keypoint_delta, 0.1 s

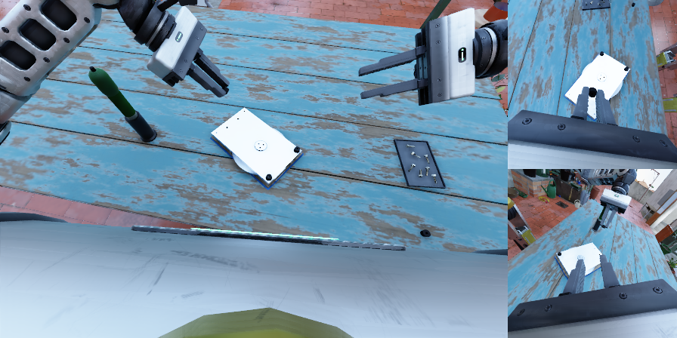R 194 221 272, -91 41 7, -19 -56 81, 27. L -69 272 322, 63 78 -5, -29 18 -94, 14. Base. Head 4 64. Camera 1227, 0 90 44, 100 0 0

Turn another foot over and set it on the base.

R529506479535546505512536486 L516527498430536520427543492 B500500500
